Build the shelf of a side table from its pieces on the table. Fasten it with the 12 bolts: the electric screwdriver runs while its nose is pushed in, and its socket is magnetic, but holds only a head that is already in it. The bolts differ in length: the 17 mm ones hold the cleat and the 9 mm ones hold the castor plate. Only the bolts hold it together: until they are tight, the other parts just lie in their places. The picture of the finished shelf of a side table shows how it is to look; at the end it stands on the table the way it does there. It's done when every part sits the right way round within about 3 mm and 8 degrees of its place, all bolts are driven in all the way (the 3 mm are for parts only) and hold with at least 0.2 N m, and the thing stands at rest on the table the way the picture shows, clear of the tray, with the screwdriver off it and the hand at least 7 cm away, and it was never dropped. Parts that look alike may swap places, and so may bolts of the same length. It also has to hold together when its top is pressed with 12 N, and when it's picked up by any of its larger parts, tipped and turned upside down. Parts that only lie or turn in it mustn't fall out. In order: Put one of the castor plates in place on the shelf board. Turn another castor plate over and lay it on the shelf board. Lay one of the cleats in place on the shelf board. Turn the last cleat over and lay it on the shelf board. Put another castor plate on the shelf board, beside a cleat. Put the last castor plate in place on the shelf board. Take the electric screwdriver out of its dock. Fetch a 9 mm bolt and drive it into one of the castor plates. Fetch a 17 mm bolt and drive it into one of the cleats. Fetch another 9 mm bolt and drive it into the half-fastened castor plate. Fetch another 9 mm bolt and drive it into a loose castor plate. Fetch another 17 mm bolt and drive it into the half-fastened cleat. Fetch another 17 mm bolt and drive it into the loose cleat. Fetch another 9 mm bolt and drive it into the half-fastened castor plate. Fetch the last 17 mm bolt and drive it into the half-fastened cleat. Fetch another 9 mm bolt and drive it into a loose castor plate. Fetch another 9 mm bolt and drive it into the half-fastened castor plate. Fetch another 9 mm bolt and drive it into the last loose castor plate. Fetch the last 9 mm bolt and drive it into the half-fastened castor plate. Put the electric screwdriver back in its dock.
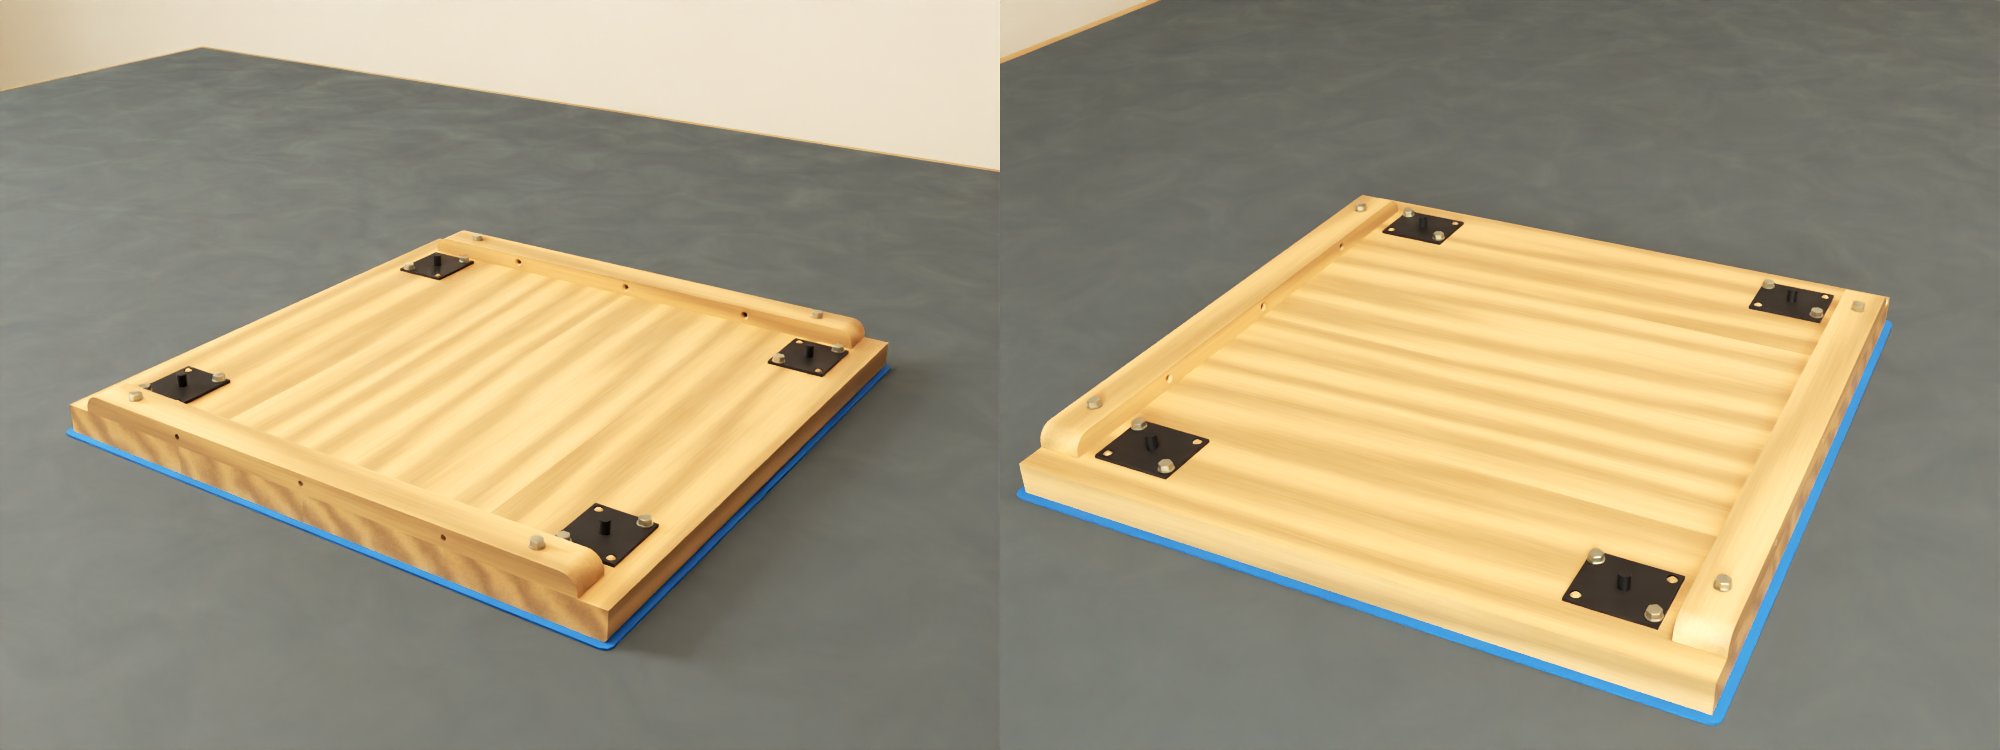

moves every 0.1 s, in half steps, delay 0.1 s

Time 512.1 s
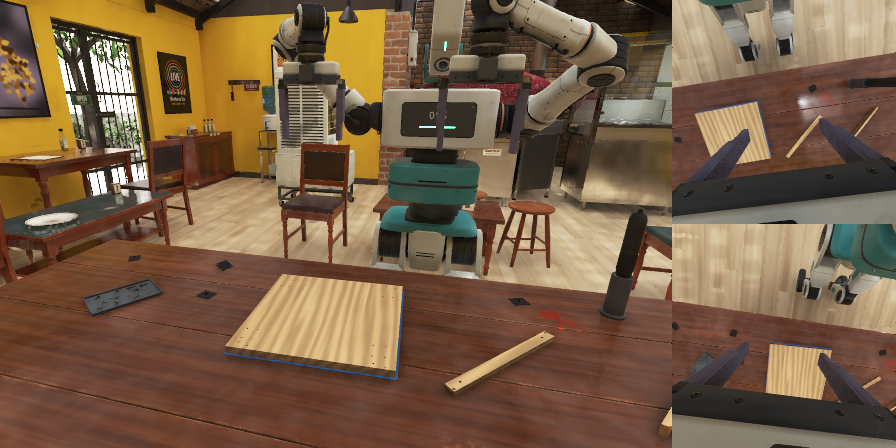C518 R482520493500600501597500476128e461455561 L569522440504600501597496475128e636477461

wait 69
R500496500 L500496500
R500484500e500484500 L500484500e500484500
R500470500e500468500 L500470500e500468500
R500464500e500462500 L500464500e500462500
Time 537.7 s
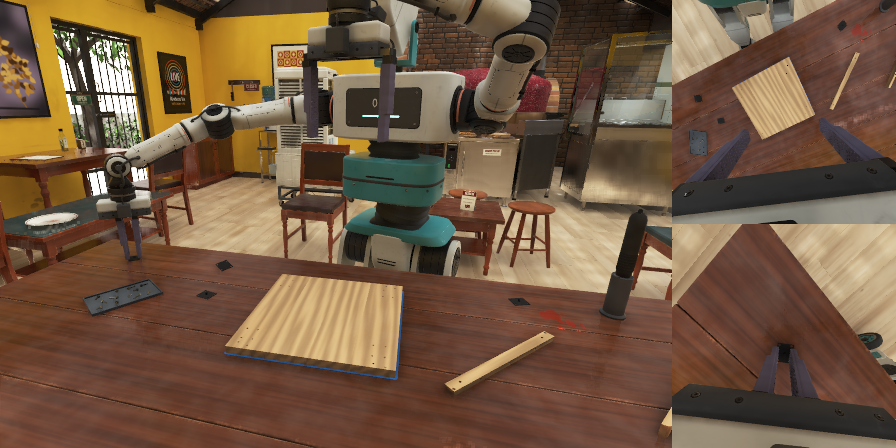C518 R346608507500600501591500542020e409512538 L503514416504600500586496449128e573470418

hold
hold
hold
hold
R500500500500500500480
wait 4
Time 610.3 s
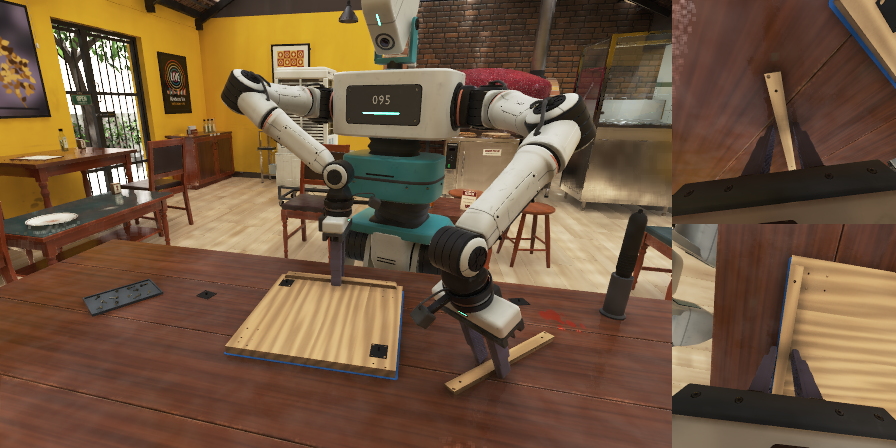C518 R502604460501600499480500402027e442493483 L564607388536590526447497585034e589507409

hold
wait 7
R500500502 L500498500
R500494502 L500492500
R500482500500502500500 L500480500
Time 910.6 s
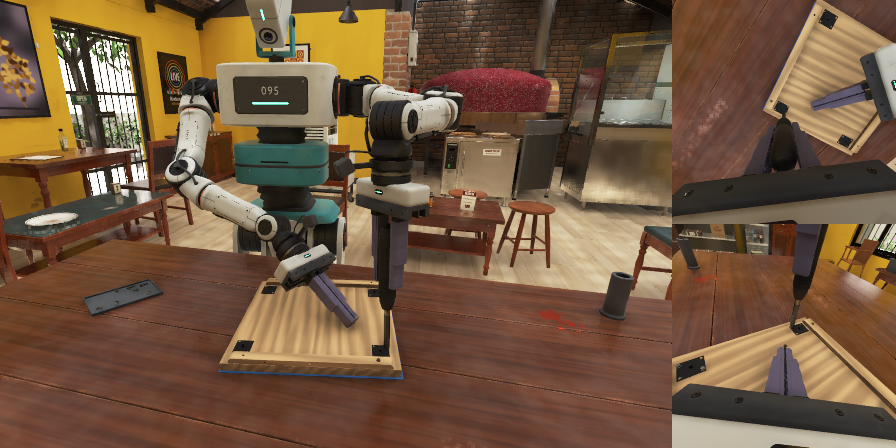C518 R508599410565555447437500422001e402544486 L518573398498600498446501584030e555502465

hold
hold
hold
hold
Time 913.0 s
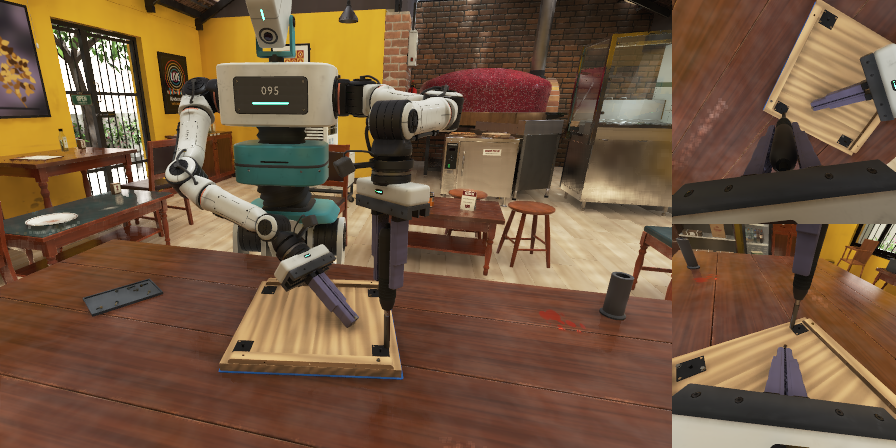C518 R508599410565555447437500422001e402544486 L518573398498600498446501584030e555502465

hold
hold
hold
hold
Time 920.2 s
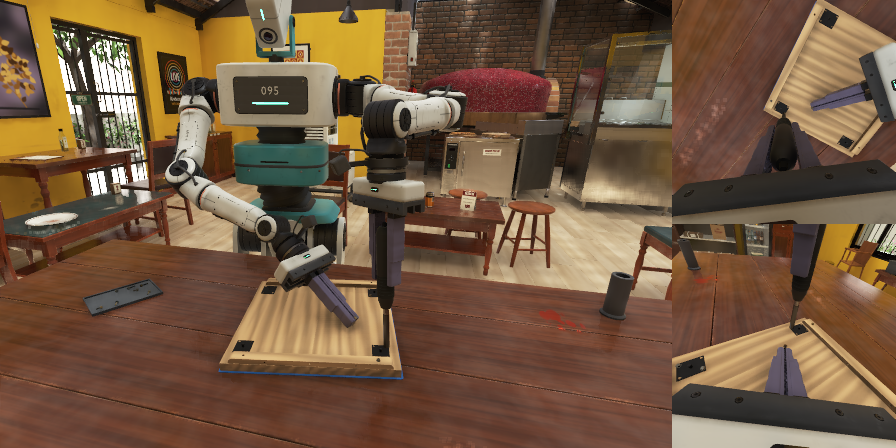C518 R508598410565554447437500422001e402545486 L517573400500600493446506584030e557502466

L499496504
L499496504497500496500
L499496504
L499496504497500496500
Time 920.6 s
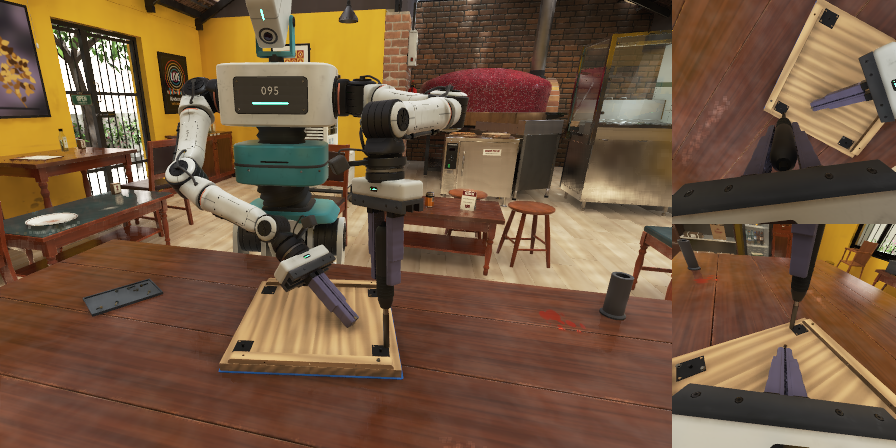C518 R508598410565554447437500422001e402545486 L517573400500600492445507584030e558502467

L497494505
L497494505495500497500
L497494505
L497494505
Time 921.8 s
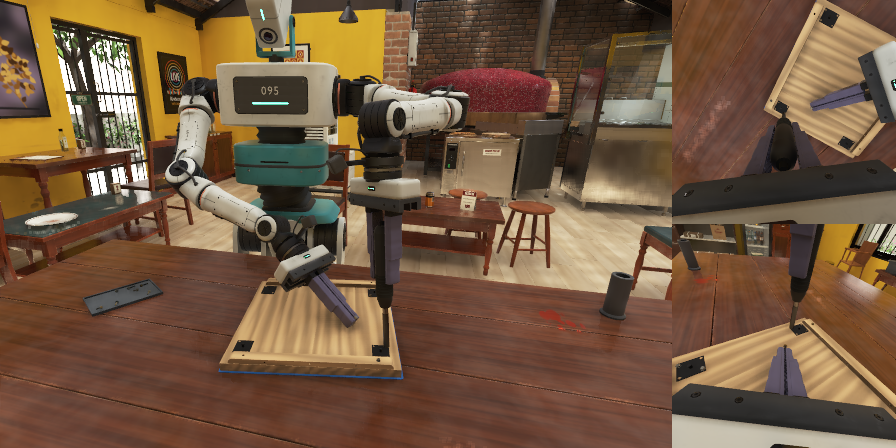C518 R508598410565554447437500422001e402545486 L517573400501600491446509583030e558502467

hold
hold
hold
L498496502
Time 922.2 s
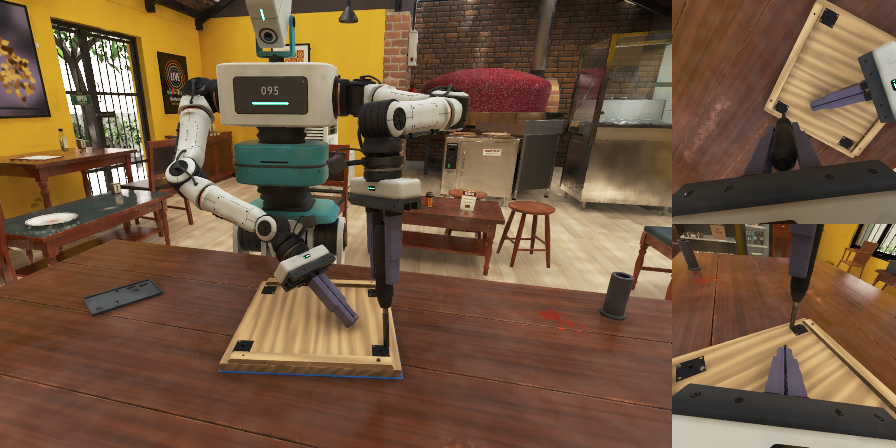C518 R508598410565554447437500422001e402545486 L517573400501600491446508583030e559502467

L498494502
hold
hold
hold
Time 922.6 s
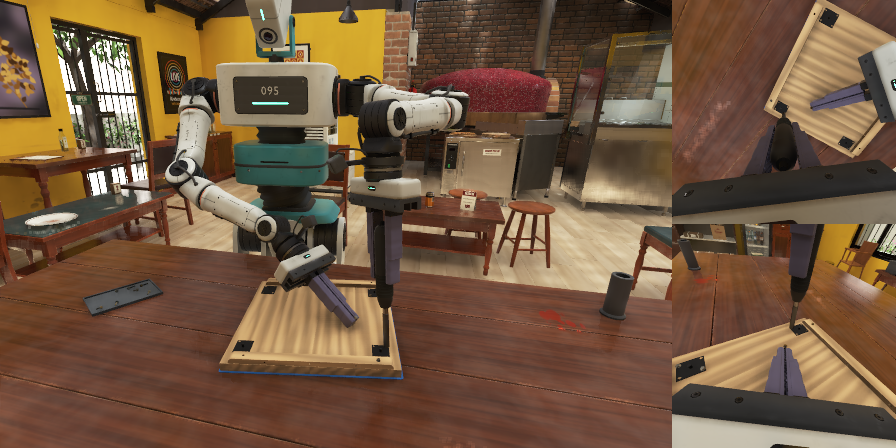C518 R508598410565554447437500422001e402545486 L517573400501600491446508584030e558502467

hold
hold
hold
hold
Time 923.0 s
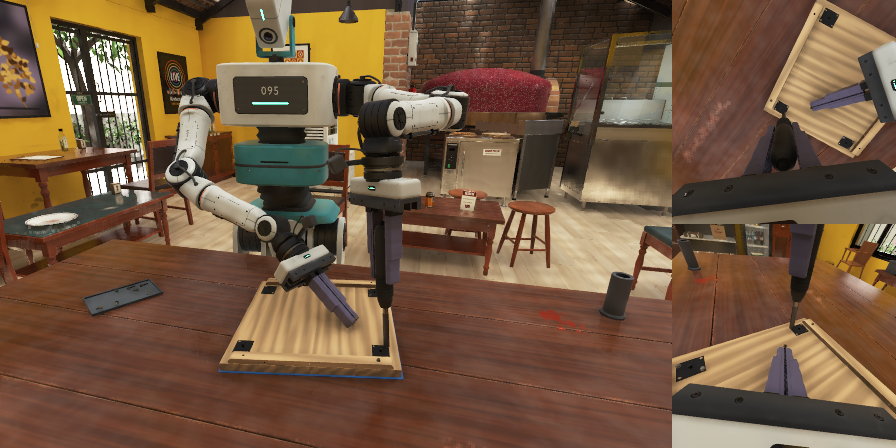C518 R508598410565554447437500422001e402545486 L517573400501600491446508583030e558502467

L497496505
hold
hold
hold
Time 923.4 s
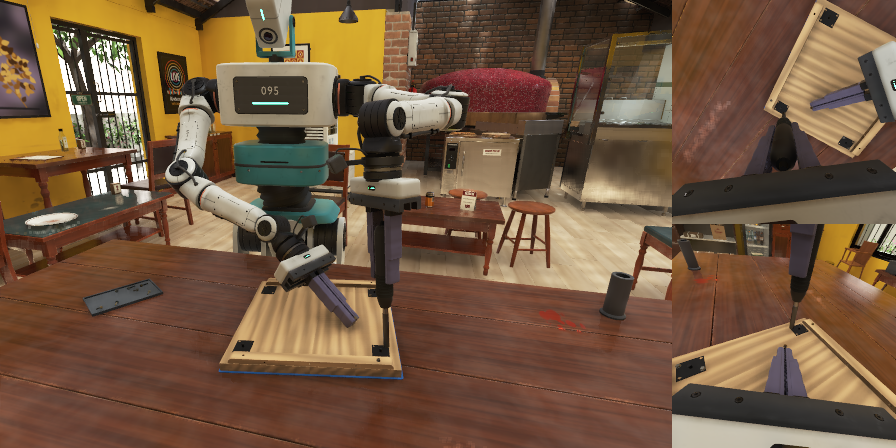C518 R508598410565554447437500422001e402545486 L517573401502600491446509583030e558502467

hold
hold
hold
hold
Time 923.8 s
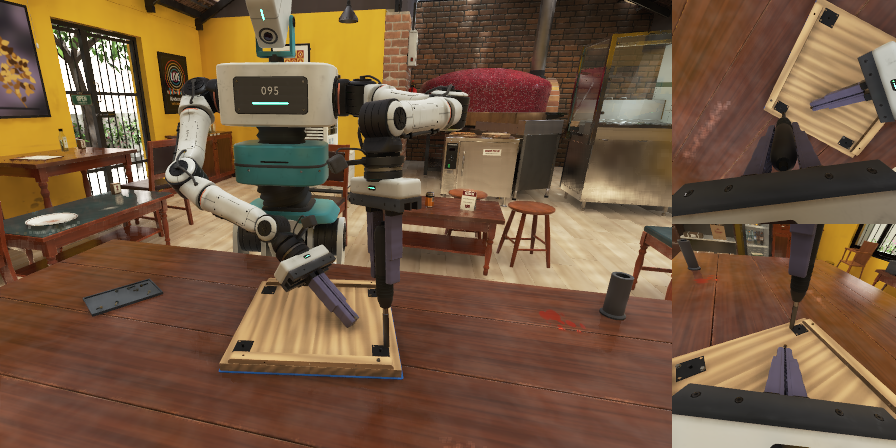C518 R508598410565554447437500422001e402545486 L517573400501600491446508583030e558502467

hold
L498496502
hold
hold
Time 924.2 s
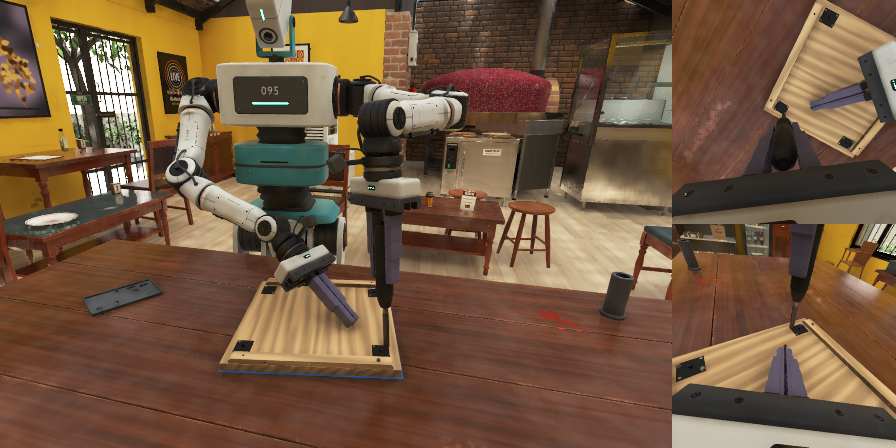C518 R508598410565554447437500422001e402545486 L517573400501600491446508583030e558502467

hold
hold
hold
hold
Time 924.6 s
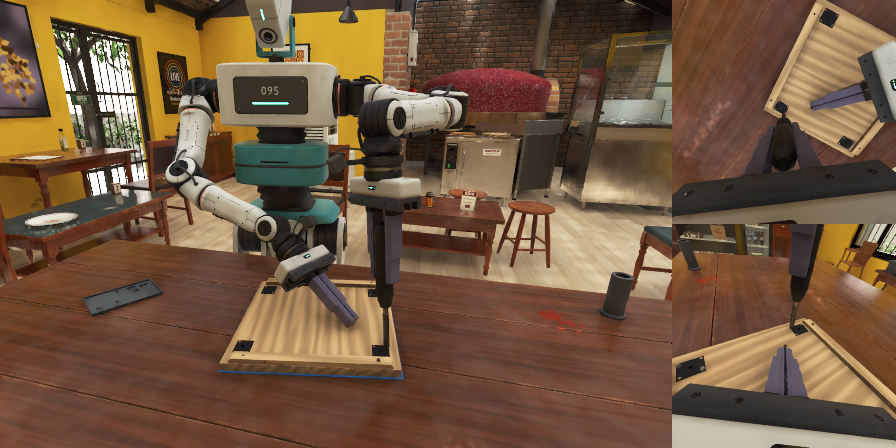C518 R508598410565554447437500422001e402545486 L517573401502600491445509583030e558502467

hold
L496498503
L496496503
hold
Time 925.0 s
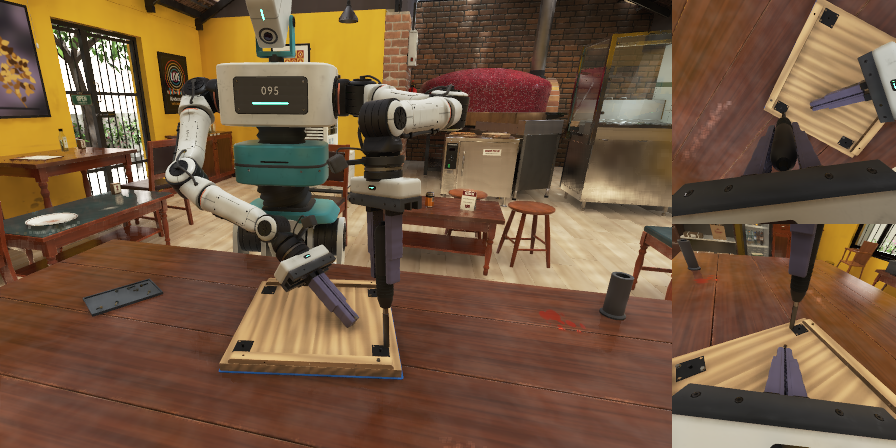C518 R508598410565554447437500422001e402545486 L517573400501600491445508583030e558502467

hold
hold
hold
hold
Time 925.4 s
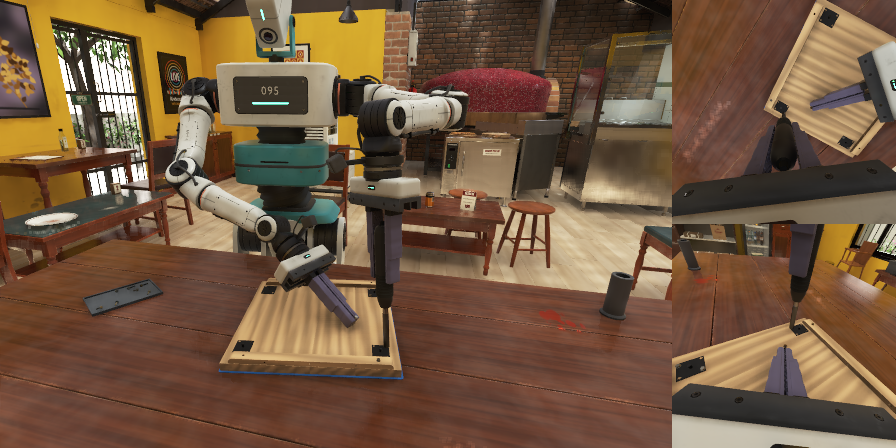C518 R508598410565554447437500422001e402545486 L517573400501600491445508583030e558502467

L497498505
L497496505
L497496505495500497500
L495496507
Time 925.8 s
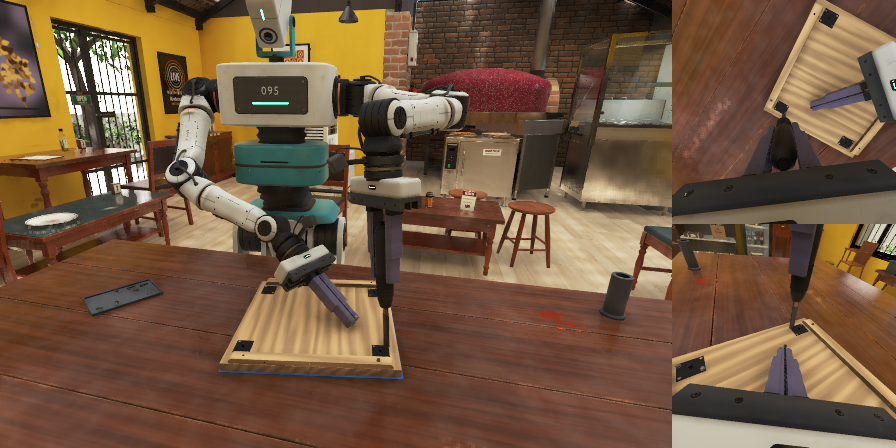C518 R508598410565554447437500422001e402545486 L517573401501600491445508583030e559502467

L497496507495502497500
L497496507495502497500
L495496507
L497496505498500498500
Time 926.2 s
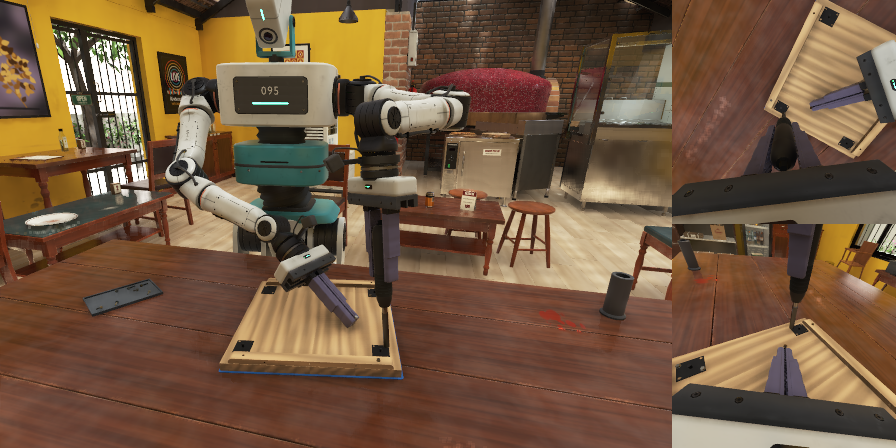C518 R508598410565554447437500422001e402545486 L516573402503599488446512583030e559502468

hold
L497498507495500497500
hold
L499496504
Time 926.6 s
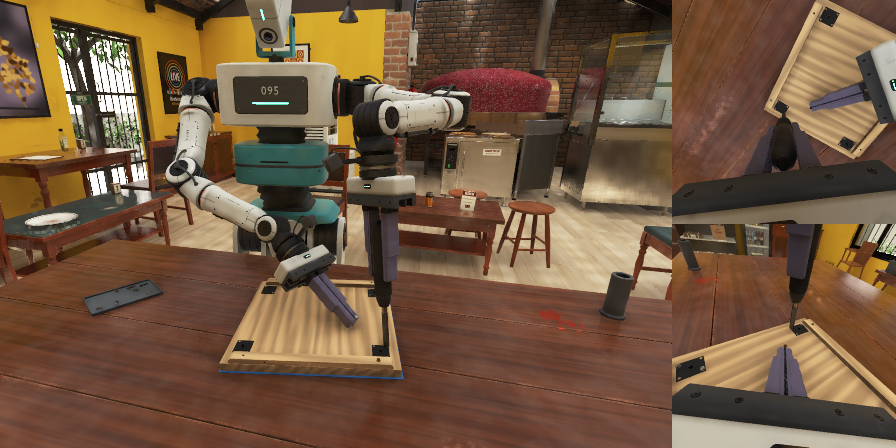C518 R508598410565554447437500422001e402545486 L516573402504599487446513583030e560502468

L499498504496500499500
hold
hold
L496496503495500497500
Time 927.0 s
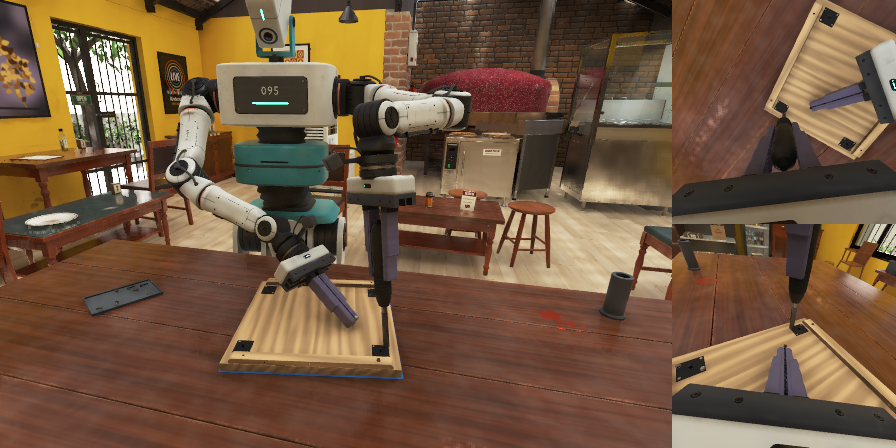C518 R508598410565554447437500422001e402545486 L516573402503599486446513583030e561502469

L495496505
L499496504495500497500
L499496504
L499496504496500499500
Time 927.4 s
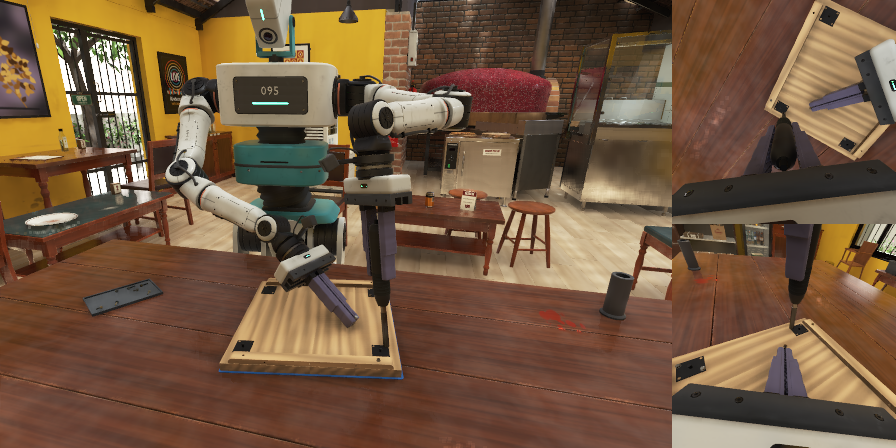C518 R508598410565554447437500422001e402545486 L516573403504599484446515583030e561502469

hold
hold
L502494500500500500500
L500494502
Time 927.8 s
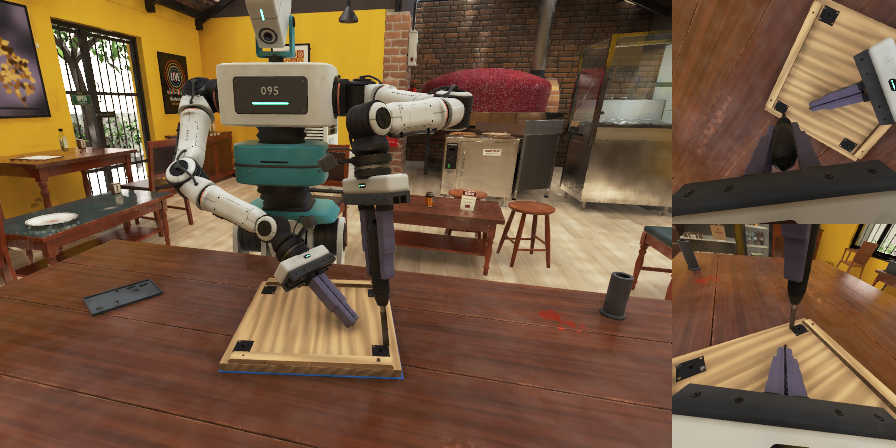C518 R508598410565554447437499422001e402545486 L515573403505598482446518582030e562502469

L498494502498500498500
hold
L500492500
L500490498500500500500
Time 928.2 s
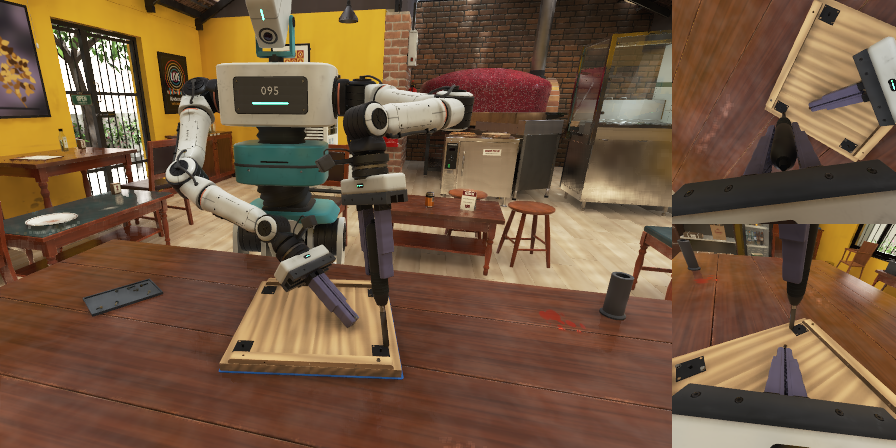C518 R508598410565554447437500422001e402545486 L515573404507598480447520582030e562502470

hold
L502490498
hold
hold
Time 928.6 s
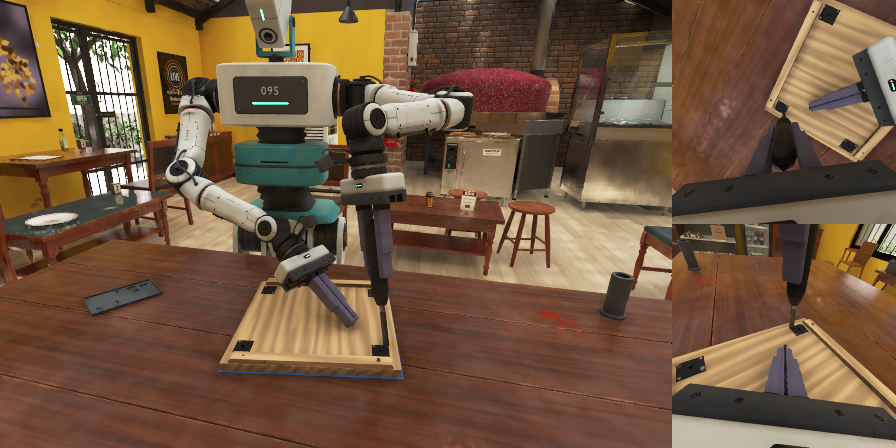C518 R508598410565554447437500422001e402545486 L515573404507598480447521582030e562502470

hold
hold
hold
hold
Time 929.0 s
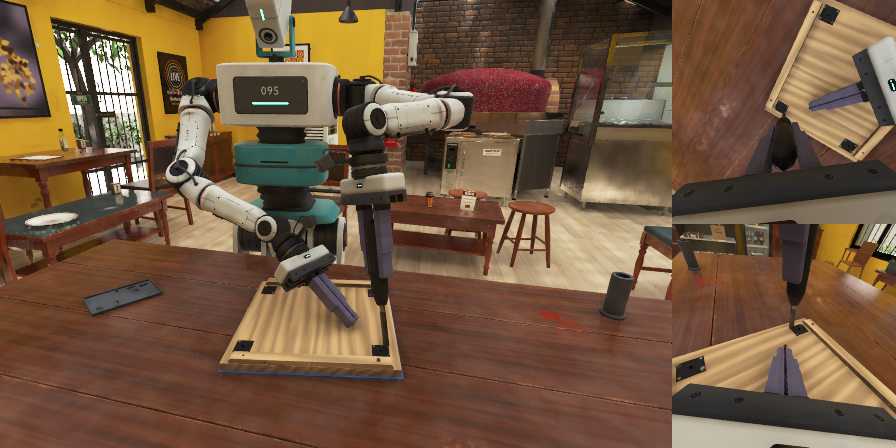C518 R508598410565554447437500422001e402545486 L515573404507598480447521582030e562502470

hold
hold
hold
hold
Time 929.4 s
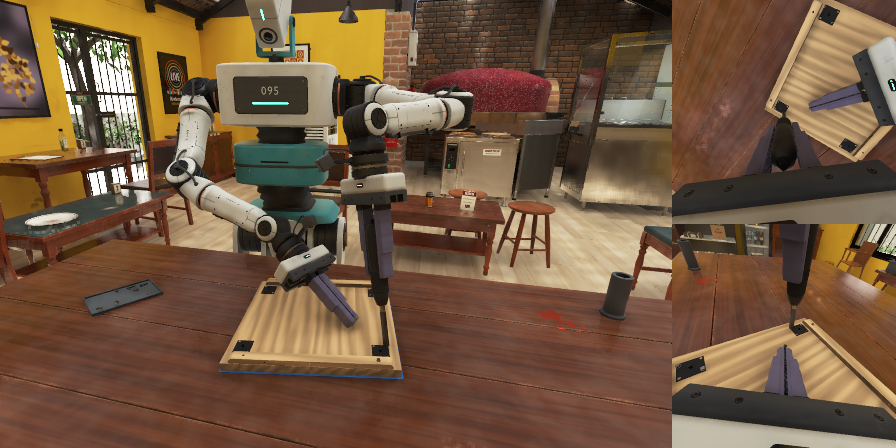C518 R508598410565554447437500422001e402545486 L515573404507598480447521582030e562502470

hold
hold
hold
hold
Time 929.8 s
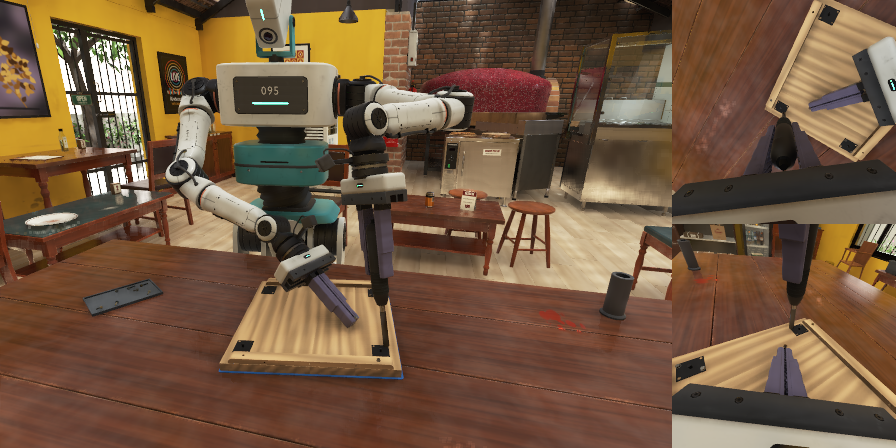C518 R508598410565554447437500422001e402545486 L515573404507598480447520582030e562502470

hold
hold
hold
hold
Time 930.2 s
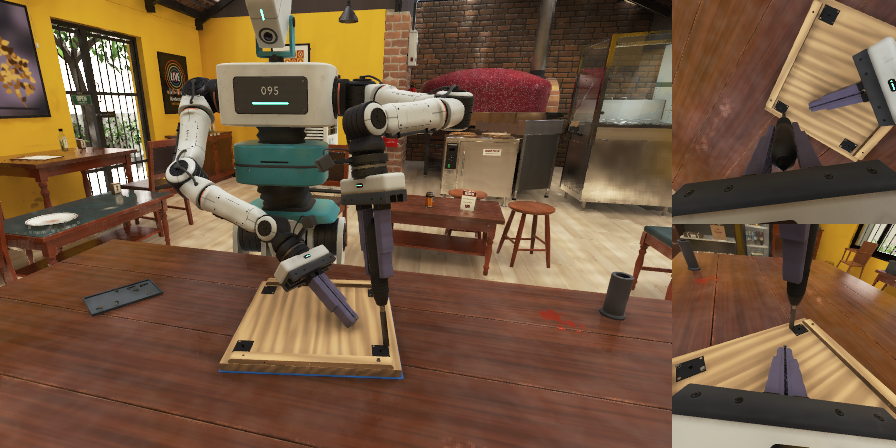C518 R508598410565554447437500422001e402545486 L515573404507598480447520582030e562502470

hold
hold
hold
hold
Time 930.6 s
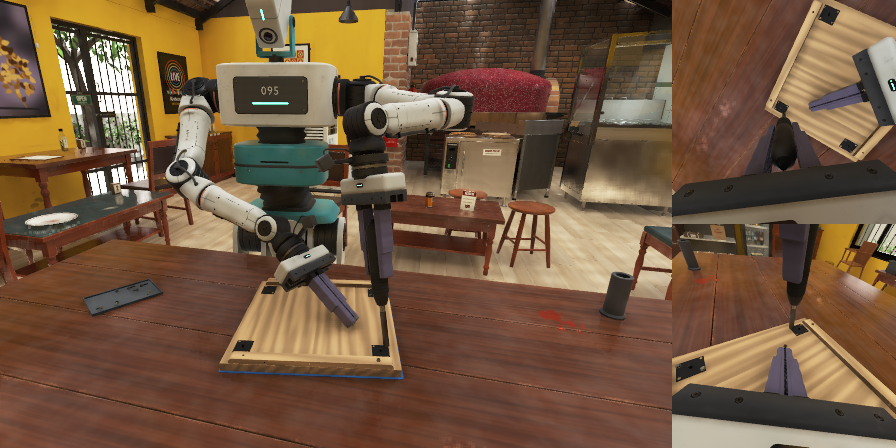C518 R508598410565554447437500422001e402545486 L515573404507598480447520582030e562502470

hold
hold
L502492498
hold
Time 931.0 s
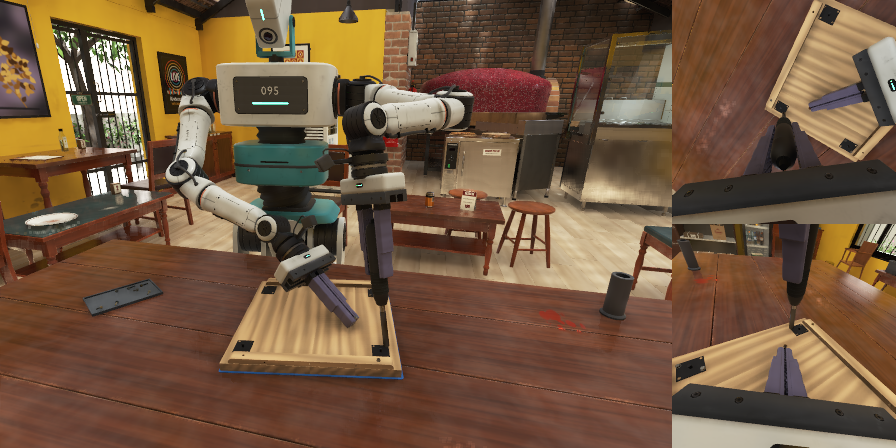C518 R508598410565554447437500422001e402545486 L515573404507598480447521582030e562502470

hold
hold
hold
hold
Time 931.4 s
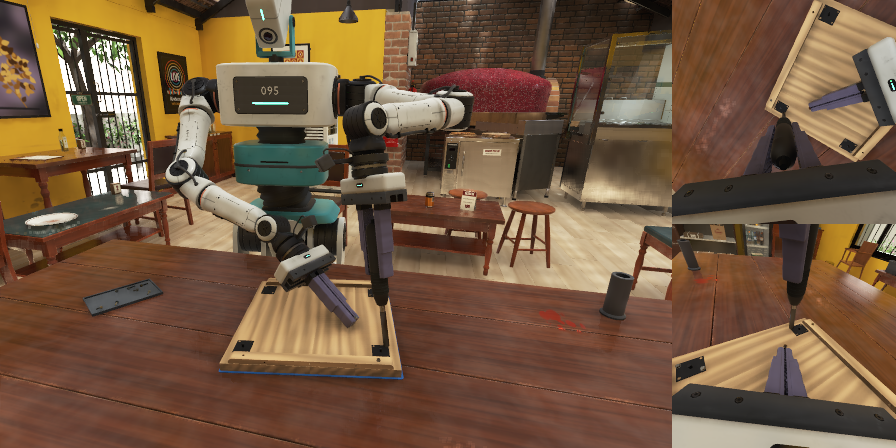C518 R508598410565554447437500422001e402545486 L515573404507598480447520582030e562502470

hold
hold
hold
hold
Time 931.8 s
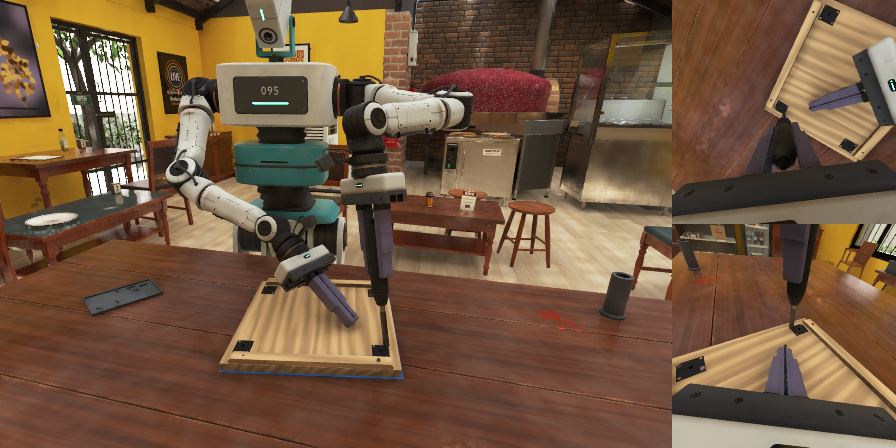C518 R508598410565554447437500422001e402545486 L515573404507598480447520582030e562502470

hold
hold
hold
hold
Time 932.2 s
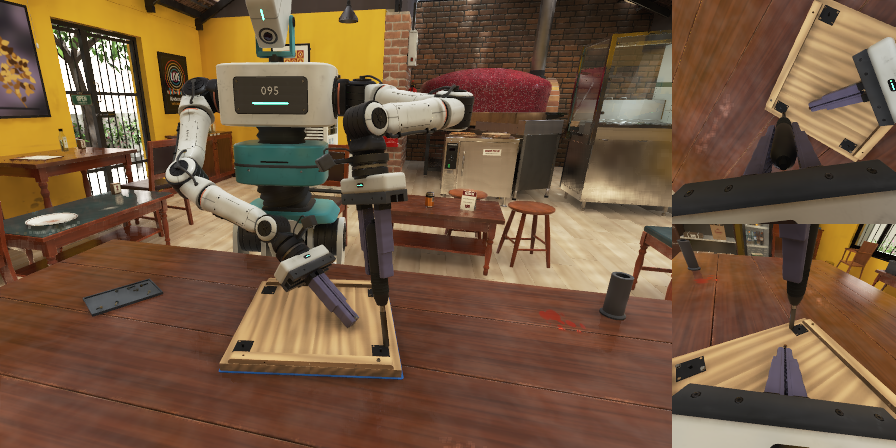C518 R508598410565554447437500422001e402545486 L515573404507598480447520582030e562502470

hold
hold
L502494498
L500492500
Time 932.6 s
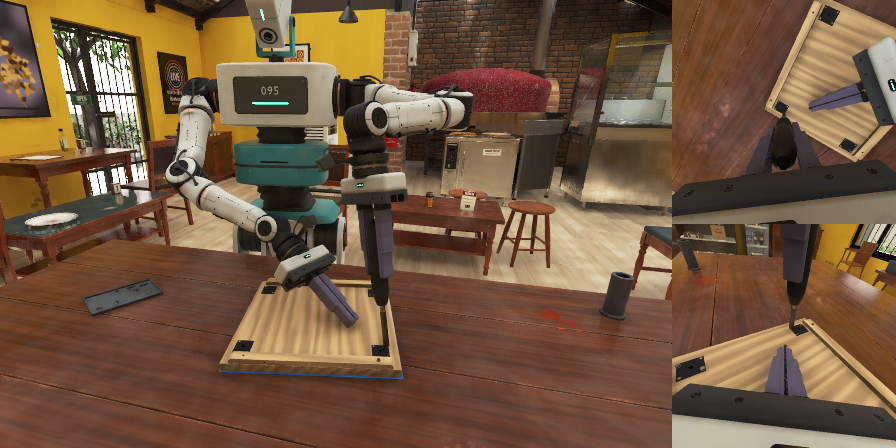C518 R508598410565554447437500422001e402545486 L515573404507598481447520582030e562502470

hold
hold
hold
hold
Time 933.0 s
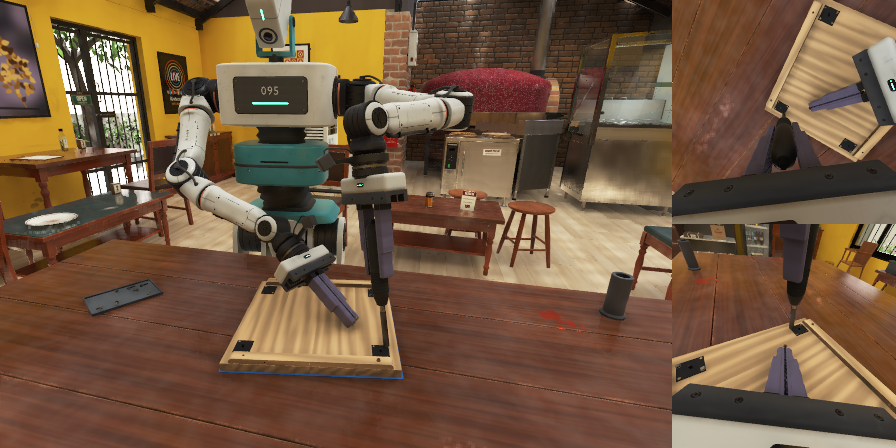C518 R508598410565554447437500422001e402545486 L515573404507598481447520582030e562502470

hold
hold
hold
hold
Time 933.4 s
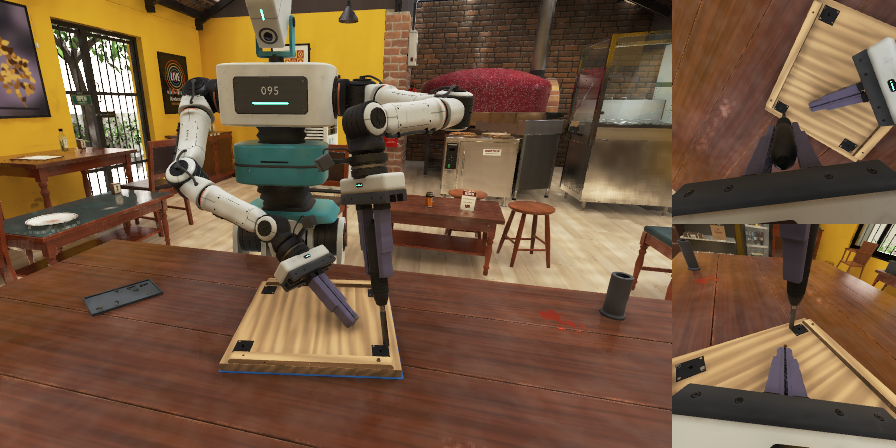C518 R508598410565554447437500422001e402545486 L515573404507598480447521582030e562502470

hold
hold
hold
hold
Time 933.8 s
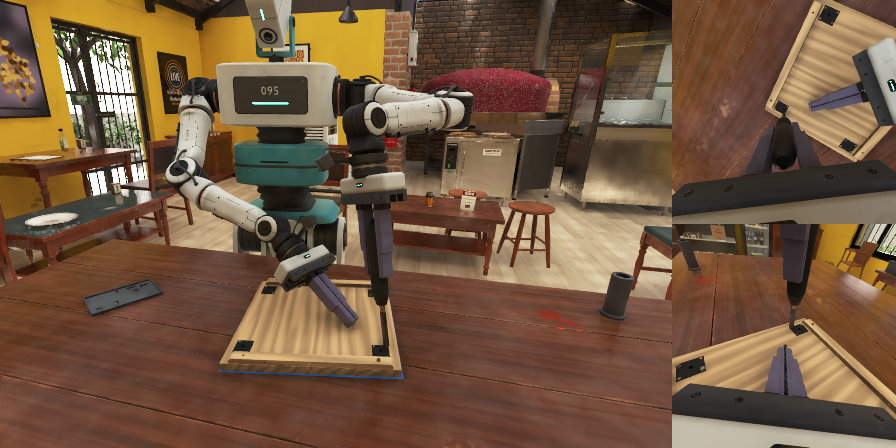C518 R508598410565554447437500422001e402545486 L515573404507598480447520582030e562502470

hold
hold
hold
hold
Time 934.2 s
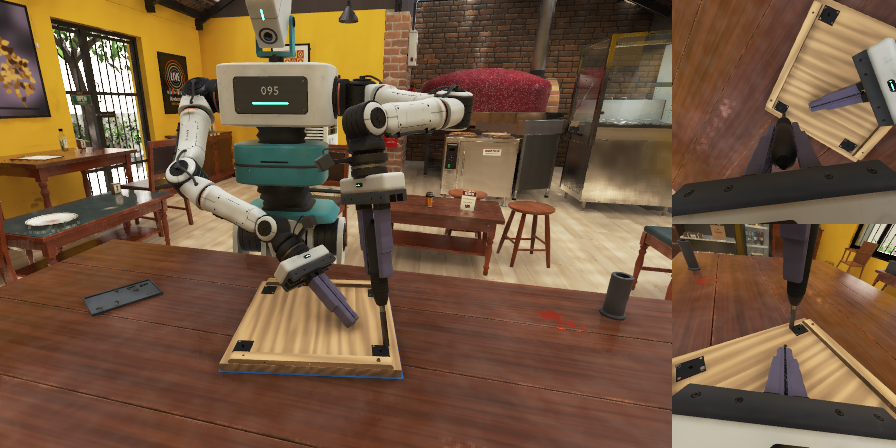C518 R508598410565554447437500422001e402545486 L514573404507598480447520582029e562502470

hold
hold
L502494500
hold
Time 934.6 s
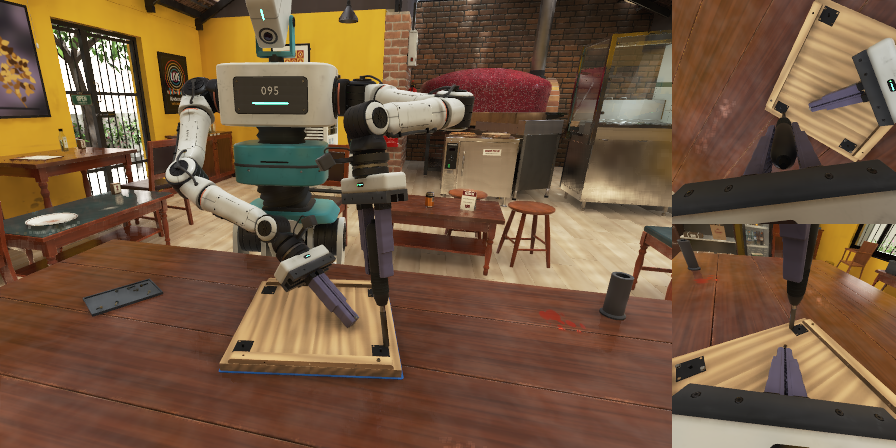C518 R508598410565554447437500422001e402545486 L515573404507598480447520582030e562502470

hold
hold
hold
hold
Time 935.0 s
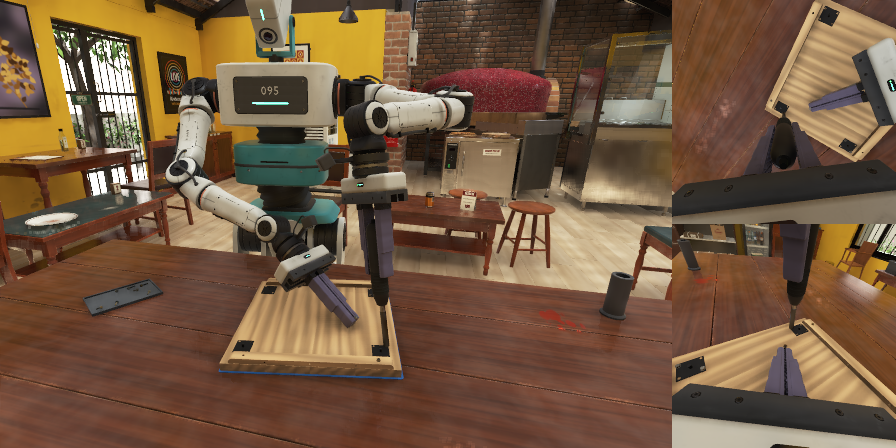C518 R508598410565554447437500422001e402545486 L515573404507598481447520582030e562502470

hold
hold
hold
hold
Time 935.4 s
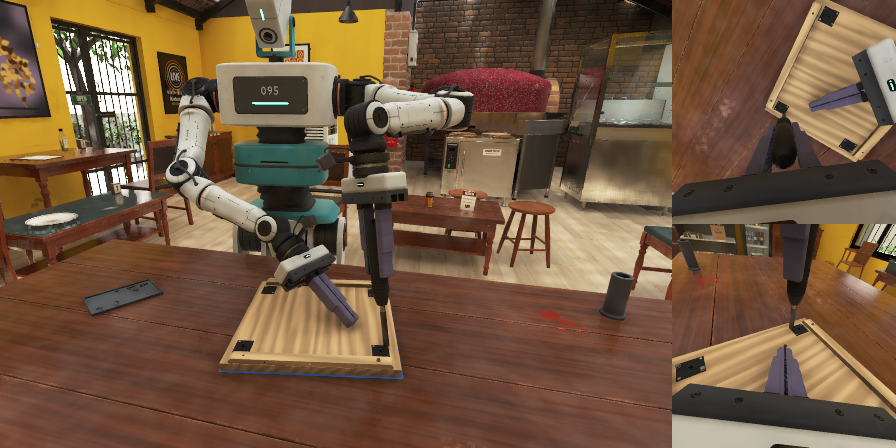C518 R508598410565554447437500422001e402545486 L515573404506598480447520582030e562502470

hold
hold
hold
hold
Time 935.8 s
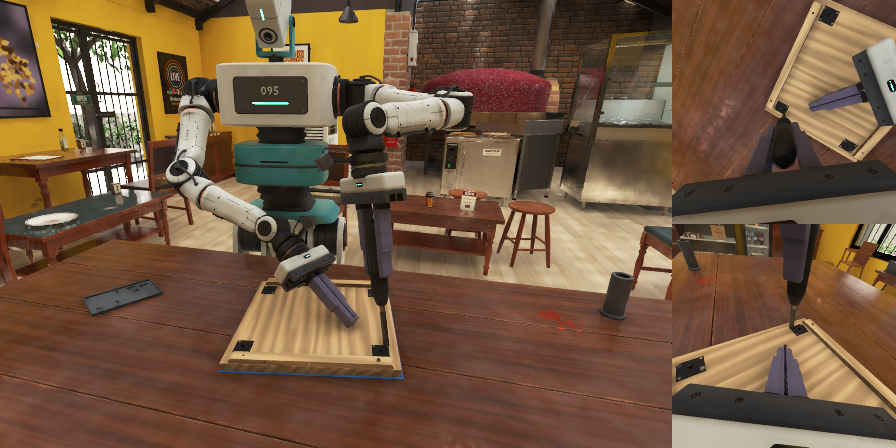C518 R508598410565554447437500422001e402545486 L514573404507598480447521582030e562502470

hold
hold
hold
hold
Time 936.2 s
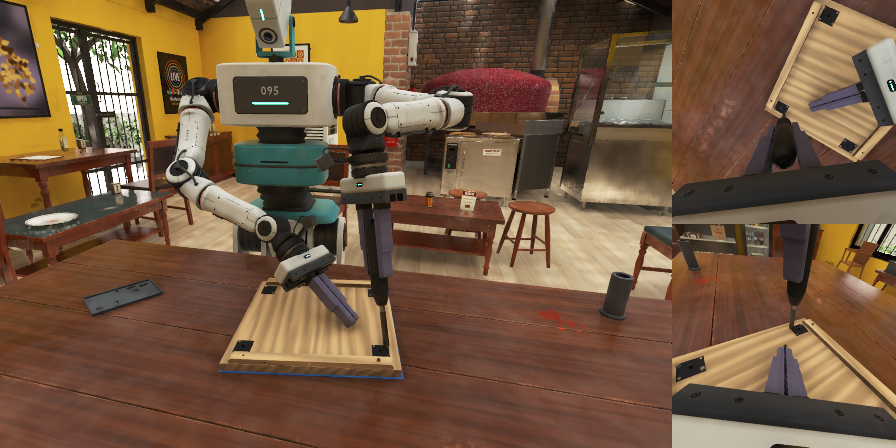C518 R508598410565554447437500422001e402545486 L514573404507598480447521582030e562502470

hold
hold
hold
hold
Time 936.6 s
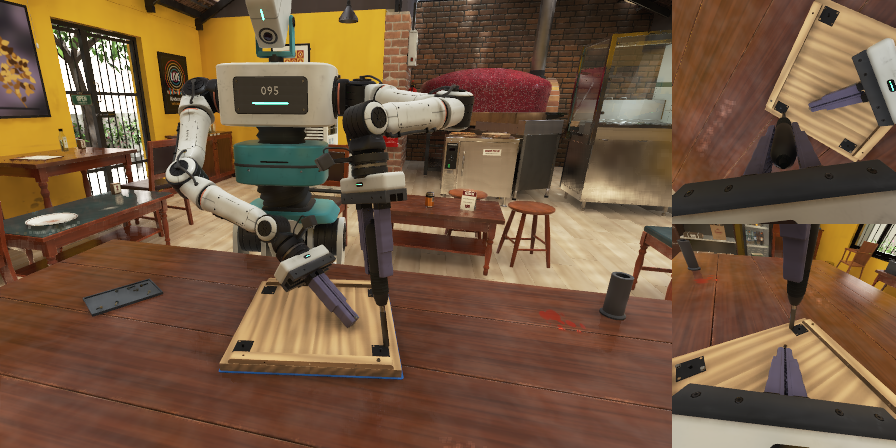C518 R508598410565554447437500422001e402545486 L514573404507598480447520582030e562502470

hold
hold
hold
hold
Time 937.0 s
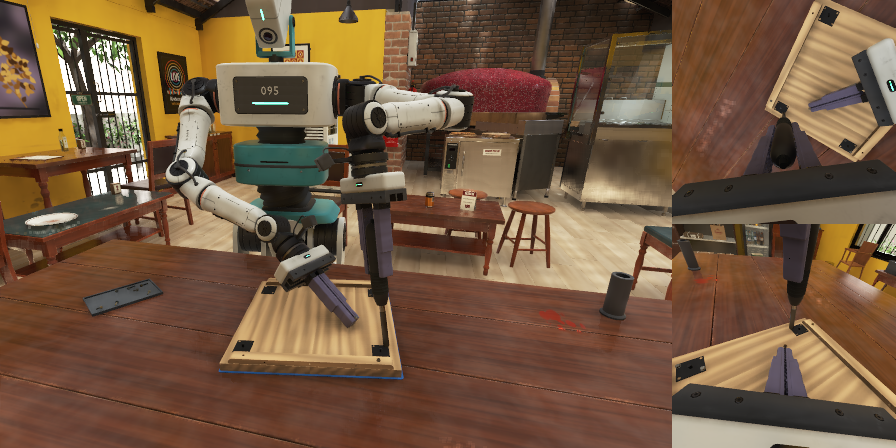C518 R508598410565554447437500422001e402545486 L514573404507598480447520582030e562502470

hold
hold
hold
hold
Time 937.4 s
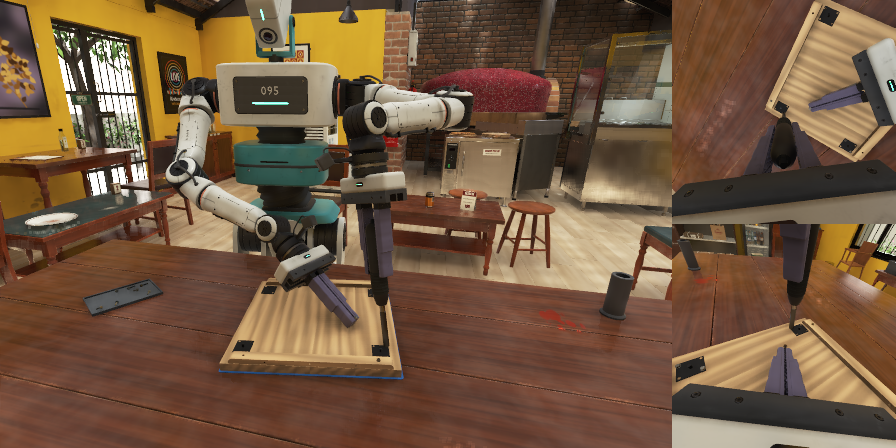C518 R508598410565554447437500422001e402545486 L514573404507598480447520582030e562502470

hold
hold
hold
hold
